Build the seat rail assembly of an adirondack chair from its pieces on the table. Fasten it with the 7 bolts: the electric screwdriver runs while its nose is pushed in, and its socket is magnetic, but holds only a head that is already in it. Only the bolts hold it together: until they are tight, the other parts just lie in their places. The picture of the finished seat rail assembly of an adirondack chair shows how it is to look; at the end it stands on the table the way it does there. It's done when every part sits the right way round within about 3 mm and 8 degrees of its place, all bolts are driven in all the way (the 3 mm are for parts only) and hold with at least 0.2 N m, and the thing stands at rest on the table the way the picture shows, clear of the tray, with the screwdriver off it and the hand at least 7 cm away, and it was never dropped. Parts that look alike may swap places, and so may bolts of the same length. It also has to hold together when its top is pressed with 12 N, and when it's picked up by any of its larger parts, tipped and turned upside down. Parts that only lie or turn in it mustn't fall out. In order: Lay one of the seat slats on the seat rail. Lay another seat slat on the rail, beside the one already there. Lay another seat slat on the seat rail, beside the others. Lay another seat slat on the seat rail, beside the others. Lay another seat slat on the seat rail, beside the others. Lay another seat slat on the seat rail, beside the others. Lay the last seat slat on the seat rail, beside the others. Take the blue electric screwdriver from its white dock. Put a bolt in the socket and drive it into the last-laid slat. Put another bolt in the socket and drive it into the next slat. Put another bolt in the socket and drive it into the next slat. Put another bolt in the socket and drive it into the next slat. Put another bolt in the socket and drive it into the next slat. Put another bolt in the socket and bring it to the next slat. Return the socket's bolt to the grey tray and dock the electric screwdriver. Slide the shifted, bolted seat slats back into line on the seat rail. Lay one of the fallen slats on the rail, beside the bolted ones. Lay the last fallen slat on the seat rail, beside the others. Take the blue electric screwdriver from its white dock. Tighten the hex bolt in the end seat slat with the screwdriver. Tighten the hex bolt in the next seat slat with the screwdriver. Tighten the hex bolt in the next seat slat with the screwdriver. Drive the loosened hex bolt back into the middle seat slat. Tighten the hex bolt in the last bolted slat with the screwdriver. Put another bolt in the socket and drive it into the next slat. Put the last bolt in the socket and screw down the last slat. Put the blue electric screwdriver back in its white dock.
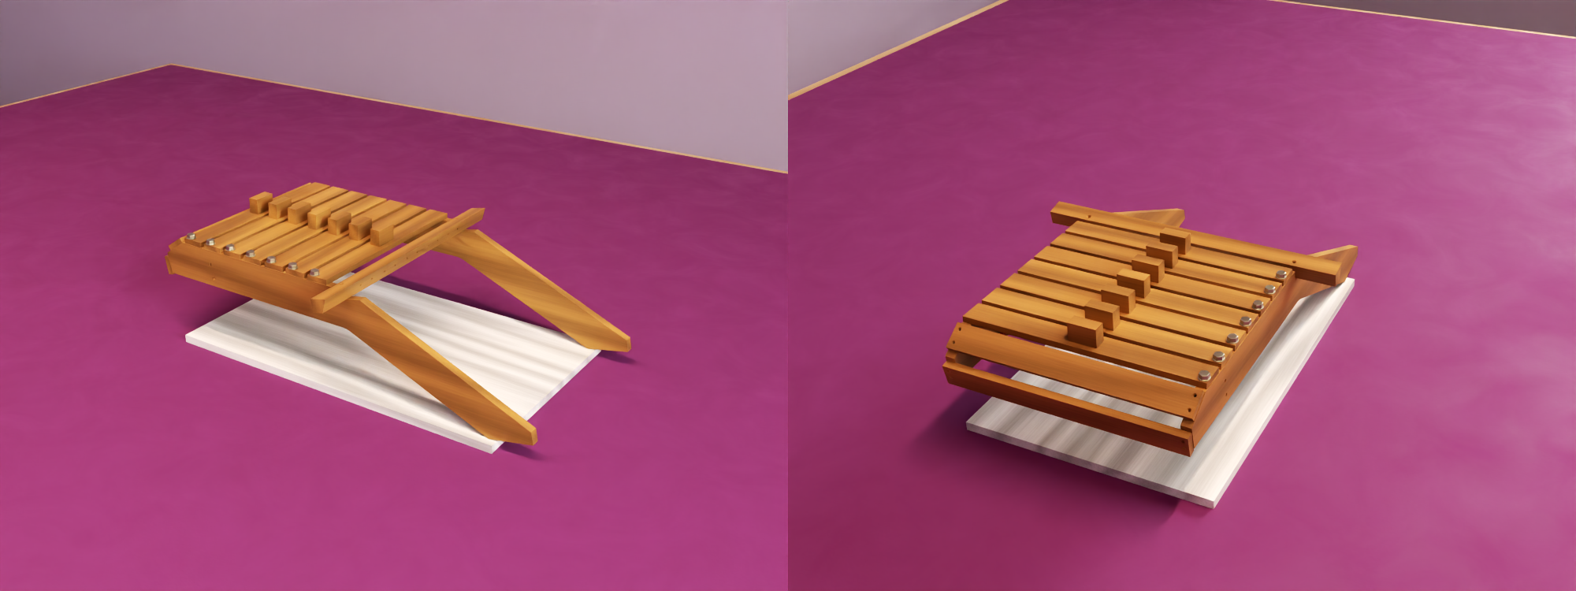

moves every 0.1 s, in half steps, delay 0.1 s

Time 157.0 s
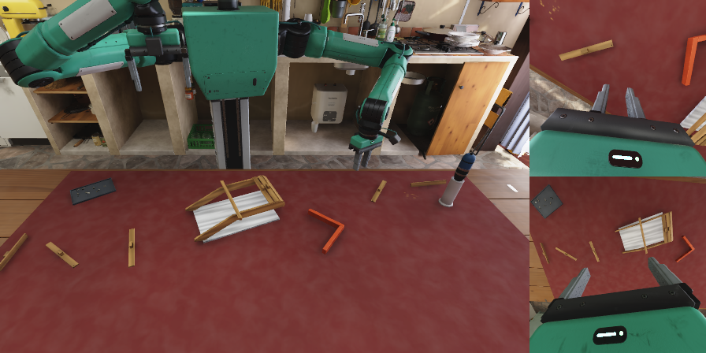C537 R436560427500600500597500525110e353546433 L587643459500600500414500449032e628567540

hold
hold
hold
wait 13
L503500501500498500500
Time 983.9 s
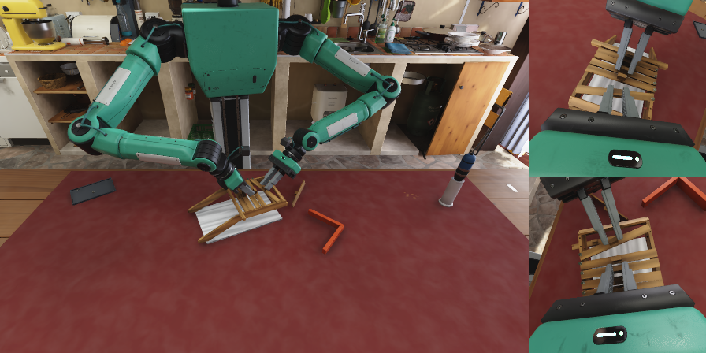C537 R489650433553581524542500409016e369601440 L500650438435559453442500581017e612591511

hold
hold
hold
hold
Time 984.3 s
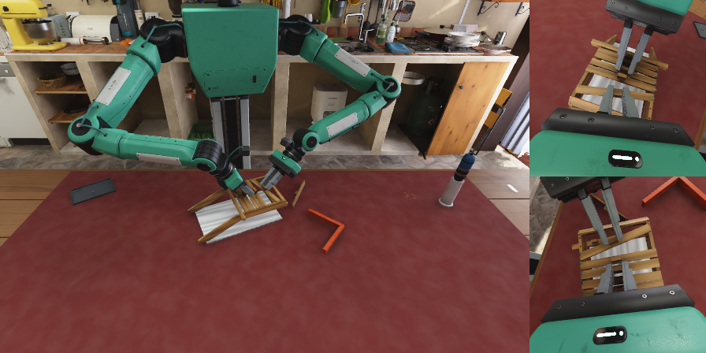C537 R489650433553581524542500409016e369601440 L500650438435559453442500581017e612591511

hold
hold
hold
hold
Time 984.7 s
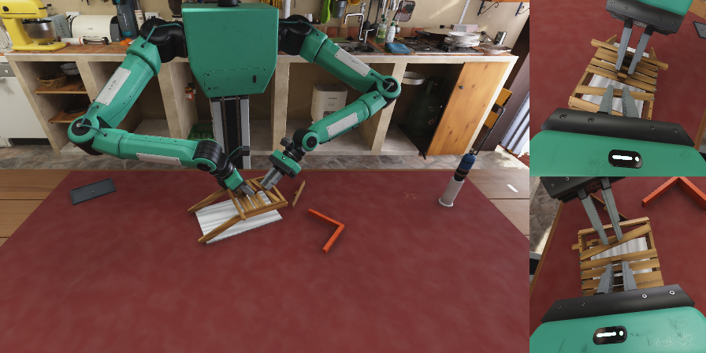C537 R489650433553581524542500409016e369601440 L500650438435559453442500581017e612591511

hold
hold
hold
hold
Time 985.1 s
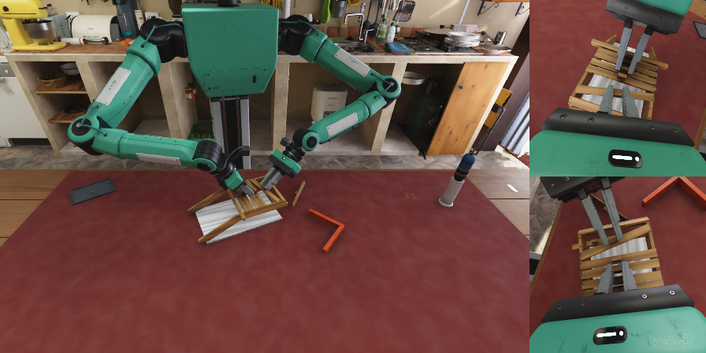C537 R489650433553581524542500409016e369601440 L500650438435559453442500581017e612591511

hold
hold
hold
hold
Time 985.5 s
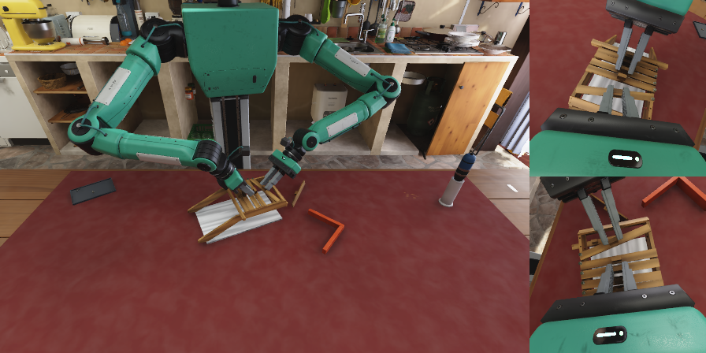C537 R489650433553581524542500409016e369601440 L500650438435559453442500581017e612591511

hold
R503504501 L499516503
R503506501 L499512503
R501510502 L499510503
